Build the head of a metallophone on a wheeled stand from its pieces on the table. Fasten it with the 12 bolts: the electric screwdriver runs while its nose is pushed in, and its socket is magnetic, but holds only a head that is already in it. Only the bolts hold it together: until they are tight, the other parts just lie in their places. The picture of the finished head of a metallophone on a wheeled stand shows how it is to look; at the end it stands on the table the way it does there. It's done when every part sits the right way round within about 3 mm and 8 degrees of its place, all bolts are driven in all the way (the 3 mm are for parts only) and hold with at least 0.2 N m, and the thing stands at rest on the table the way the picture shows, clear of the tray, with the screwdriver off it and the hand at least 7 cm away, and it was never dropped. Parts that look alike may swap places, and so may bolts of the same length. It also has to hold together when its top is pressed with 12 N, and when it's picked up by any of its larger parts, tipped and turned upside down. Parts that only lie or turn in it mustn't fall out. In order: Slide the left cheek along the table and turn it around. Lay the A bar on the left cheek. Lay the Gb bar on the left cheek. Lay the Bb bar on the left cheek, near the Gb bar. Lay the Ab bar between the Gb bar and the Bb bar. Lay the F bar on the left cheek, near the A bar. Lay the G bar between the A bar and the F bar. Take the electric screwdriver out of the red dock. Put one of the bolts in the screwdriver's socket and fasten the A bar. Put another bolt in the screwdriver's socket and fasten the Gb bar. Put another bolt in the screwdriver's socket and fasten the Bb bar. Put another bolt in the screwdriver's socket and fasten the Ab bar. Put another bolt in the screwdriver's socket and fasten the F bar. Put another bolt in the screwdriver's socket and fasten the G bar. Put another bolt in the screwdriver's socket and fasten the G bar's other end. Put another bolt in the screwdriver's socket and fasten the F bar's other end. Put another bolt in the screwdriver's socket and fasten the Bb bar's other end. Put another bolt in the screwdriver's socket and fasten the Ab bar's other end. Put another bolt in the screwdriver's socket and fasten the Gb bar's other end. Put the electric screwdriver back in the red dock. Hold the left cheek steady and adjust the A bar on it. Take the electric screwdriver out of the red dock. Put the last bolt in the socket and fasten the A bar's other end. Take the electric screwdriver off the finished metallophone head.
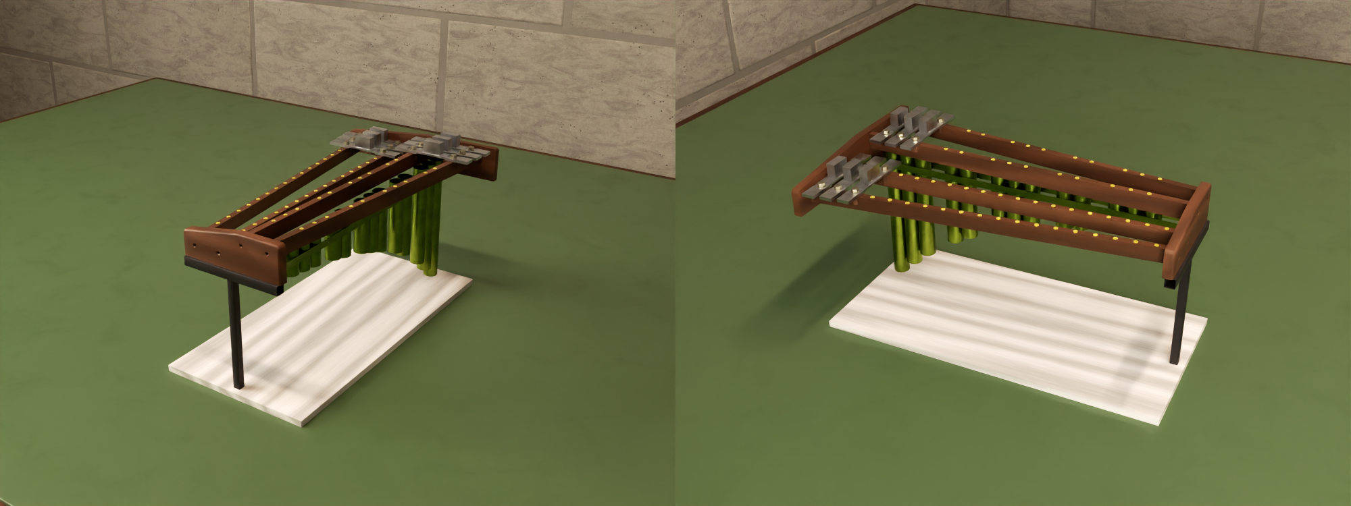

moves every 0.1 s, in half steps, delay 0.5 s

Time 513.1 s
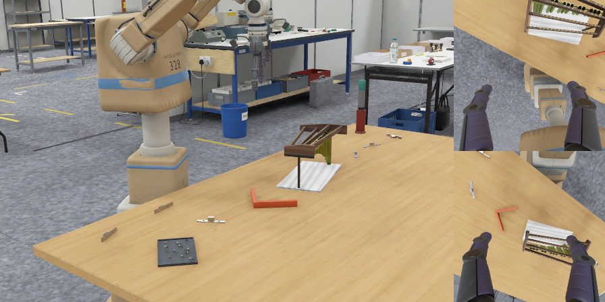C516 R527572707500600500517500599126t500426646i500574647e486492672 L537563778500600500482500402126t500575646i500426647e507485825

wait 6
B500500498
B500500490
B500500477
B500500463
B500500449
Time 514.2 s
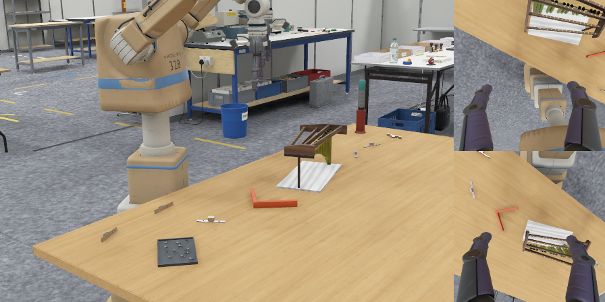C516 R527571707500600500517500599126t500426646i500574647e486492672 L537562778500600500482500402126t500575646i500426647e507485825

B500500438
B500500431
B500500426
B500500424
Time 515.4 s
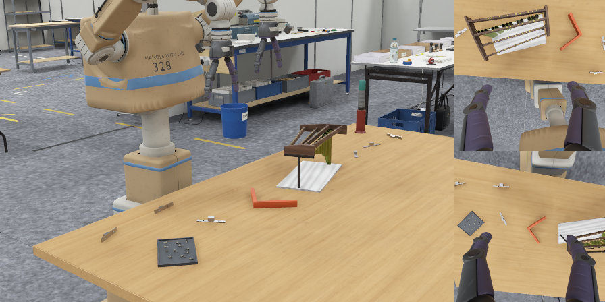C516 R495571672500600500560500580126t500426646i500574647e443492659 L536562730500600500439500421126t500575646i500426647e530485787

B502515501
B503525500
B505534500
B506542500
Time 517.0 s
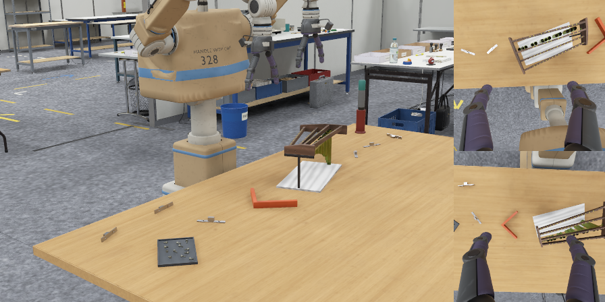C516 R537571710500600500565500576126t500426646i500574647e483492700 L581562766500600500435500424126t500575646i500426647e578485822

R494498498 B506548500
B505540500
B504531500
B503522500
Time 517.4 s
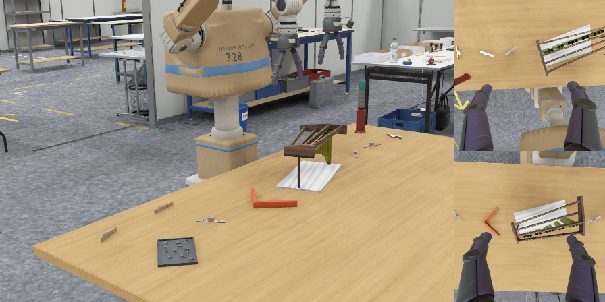C516 R558571729500600500565500576126t500426646i500574647e504492719 L602562785500600499435500424126t500575646i500426647e599485841

B502513500
hold
hold
hold
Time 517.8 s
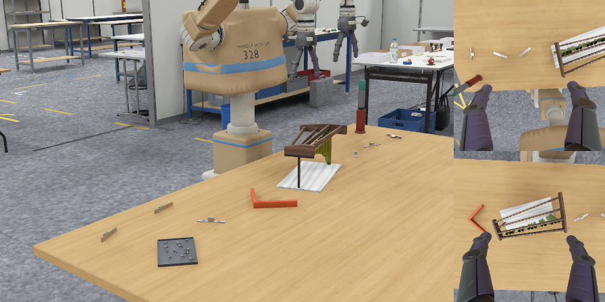C516 R571571741500600500565500576126t500426646i500574647e517492730 L615562797500600499435500424126t500575646i500426647e612485852

hold
hold
hold
hold
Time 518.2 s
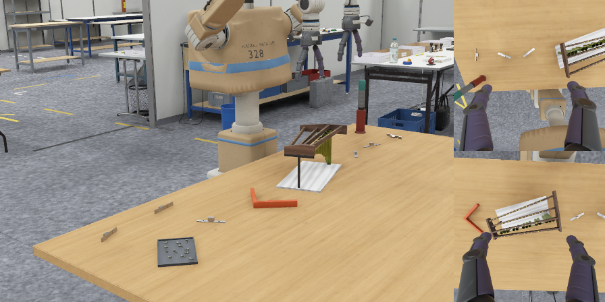C516 R573571743500600500565500576126t500426646i500574647e519492732 L617562799500600500435500424126t500575646i500426647e615485854

hold
hold
hold
hold
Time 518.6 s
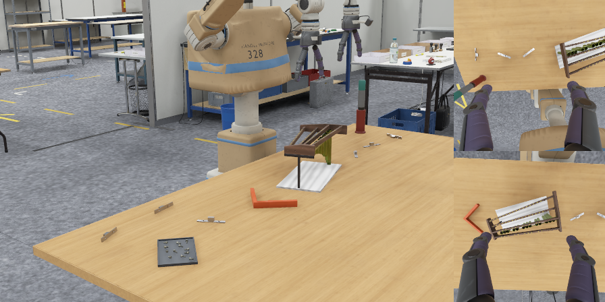C516 R573571743500600500565500576126t500426646i500574647e519492733 L617562799500600500435500424126t500575646i500426647e615485854

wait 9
L498498503
R498512499498516499500e501504498 L511498516
R499528492500534497500 L524498534e505492529
R500544487498552496500e504526478 L538498552
R500556487499564494500 L548498562
R499562484499572494500 L551498562
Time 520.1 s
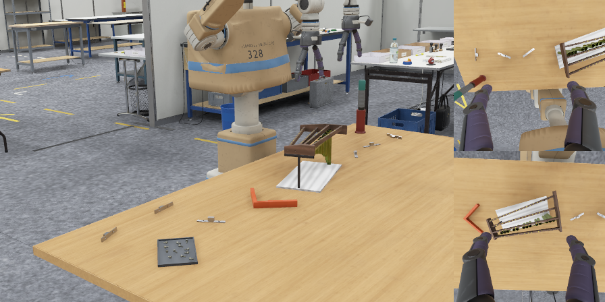C516 R573572742500600500566500575126t500426646i500574647e519492733 L617562799500600500435500424126t500575646i500426647e615485854

R499568482501576493500 L546496558
R502566481501576493500 L539496548
R501568483502578491500e508550473 L532498540
R497560485502570491500 L519498525
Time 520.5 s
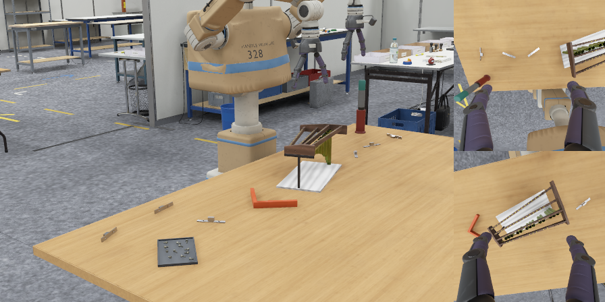C516 R573580740502600499587499550126t500426646i500574647e520497728 L625562808500600499435500424126t500575646i500426647e618484864

R494554488502560491500
R495548491502546494500
R496540495501528496500
R497524498500514497500
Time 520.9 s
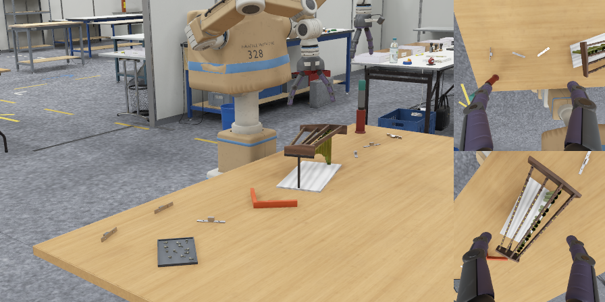C516 R574595736505600497600495496126t500426646i500574647e522508722 L634562818500600499435499424126t500575646i500426647e621485873

R497508500
hold
hold
hold
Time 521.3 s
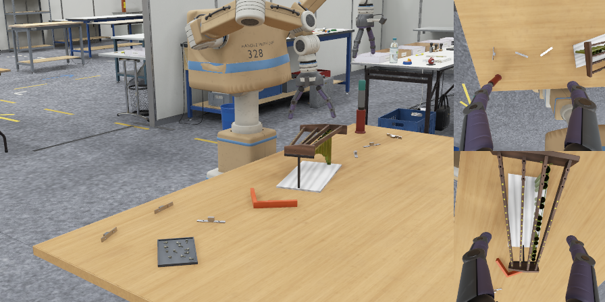C516 R574607734508600496592491461126t500426646i500574647e522516718 L635562819500600500435500424126t500575646i500426647e621485873

hold
R497498500
hold
hold
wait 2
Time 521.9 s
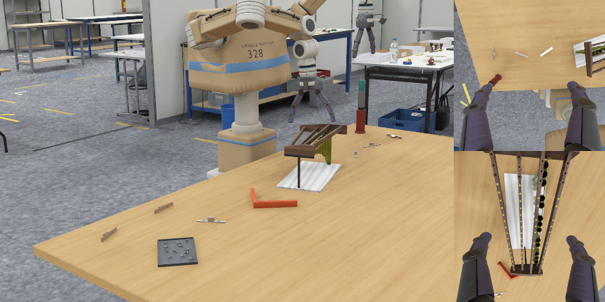C516 R574607734509600496591490461126t500426646i500574647e522517718 L635562820500600500435500424126t500575646i500426647e621485873

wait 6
R499504502
R500524503
R504542505
R504550505
R502546504500500500500
R499534502
R497524500
R497518500e505508504
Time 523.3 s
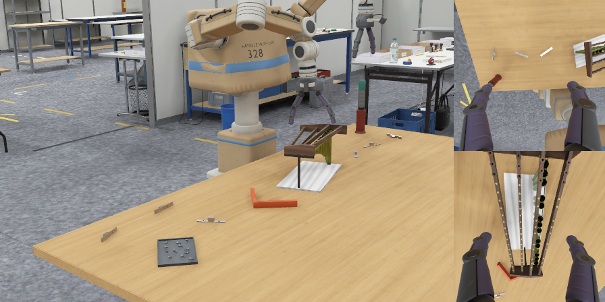C516 R574612734509600496591491461126t500426646i500574647e523520718 L635562820500600500435500424126t500575646i500426647e621485873

R497514500
hold
hold
Rt500502500i500498500
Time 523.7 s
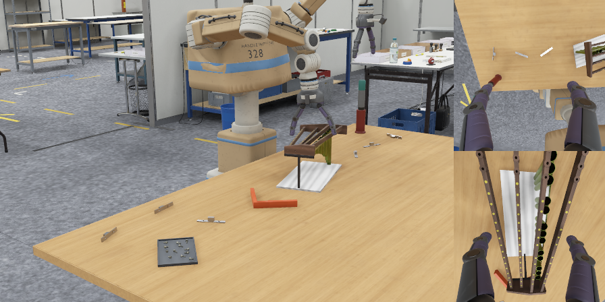C516 R575620734508600496591491461126t500426646i500574647e525526718 L635562820500600500435500424126t500575646i500426647e621485873

Rt500505500i500495500
hold
Rt500504500i500496500
Rt500504500i500496500
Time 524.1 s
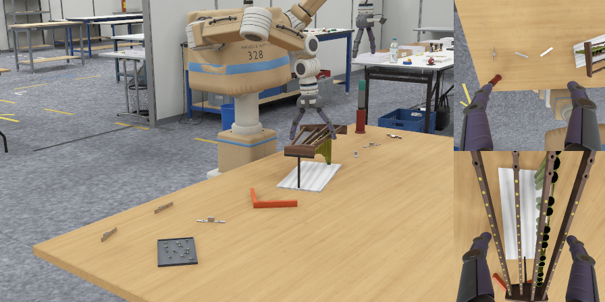C516 R575623734508600496591491461126t500426646i500574647e526527718 L635562820500600500435500424126t500575646i500426647e620485873

Ri500496500
Rt500503500i500496500
Rt500503500i500496500
Rt500502500i500496500
Rt500504502i500492502
Rt500515503i500477503
Rt500525503i500463501
Rt500526502i500461500
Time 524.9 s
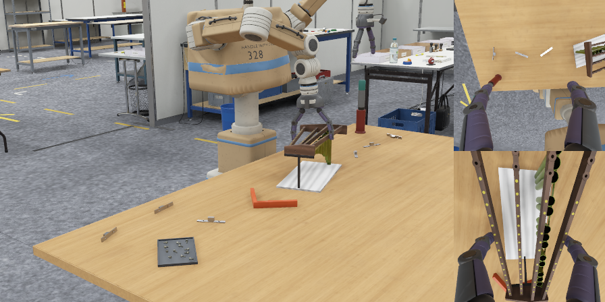C516 R575623734508600496591491461113t500434646i500564647e526527718 L635562820500600500435500424126t500575646i500426647e621485873

Rt500527501i500460499
hold
hold
hold
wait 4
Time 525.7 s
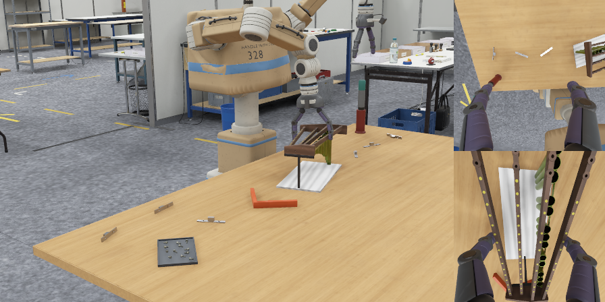C516 R575623734508600496591491461108t500437647i500561647e526527718 L635562820500600500435500424126t500575646i500426647e621485873

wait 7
R496498502500496500500
R493498502500492500500
R492498504500484500500
R489498504500478500500
R488498503500472500500
R486498502498468499500
R485498503498468499500
R485498503500468500500
R486498502500468500500
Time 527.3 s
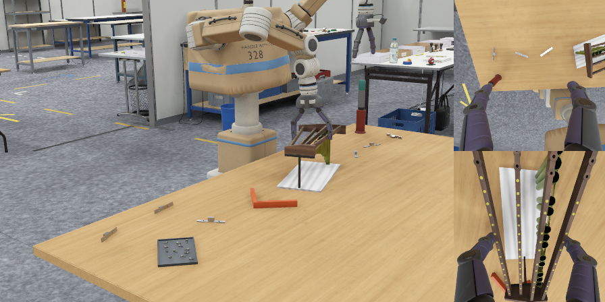C516 R574623735508600497594491467108t500437647i500562647e525526718 L635562820500600500435500424126t500575646i500426647e621485873

R488498503500468500500
R488498503500468500500
R486498505500466500500
R486498505500468500500e495492496
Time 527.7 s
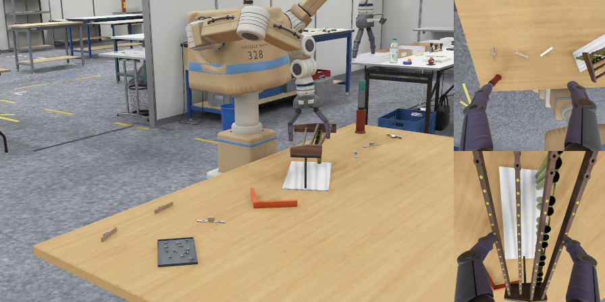C516 R571623735509600499599491490108t500437647i500562647e523525716 L635562820500600500435500424126t500575646i500426647e621485873

R486498505500468500500
R488500503501468498500
R485498503500468500500
R485498503500466500500
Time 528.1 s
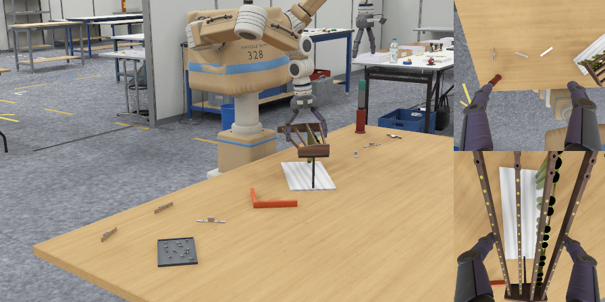C516 R569623736509600501599491508108t500437647i500562647e521525715 L635562820500600500435500424126t500575646i500426647e621485873

R485498503500466500500
R488496503500468500500
R488496503498468499500
R486498505500468500500e499490502
